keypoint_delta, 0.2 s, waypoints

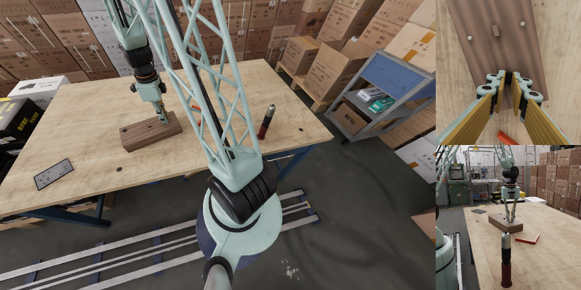R -298 584 585, 1 100 0, -11 0 99, 13. Base. Camera 668, 0 82 57, 100 0 0

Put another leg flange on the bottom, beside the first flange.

R496492498500500507500500495 B500500500
